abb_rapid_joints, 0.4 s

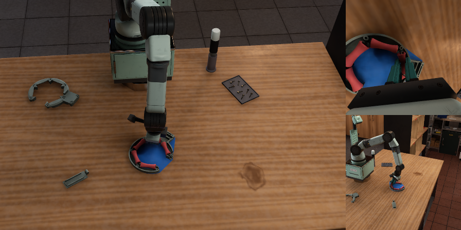R joints -11 58 -7 105 16 37 -82, 385 18 32, -33 2 -94, -91 28 32, 15. Camera 1486 -98 1429, -65 11 -75, 12 99 4
MoveAbsJ [-10.8,58.3,-6.9,105.0,15.6,37.0,-81.6], vmax, fine, tool0;
g_MoveTo 14.9;

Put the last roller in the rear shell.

MoveAbsJ [-10.1,58.6,-6.2,105.1,15.8,36.1,-82.2], vmax, fine, tool0;
g_MoveTo 0.0;
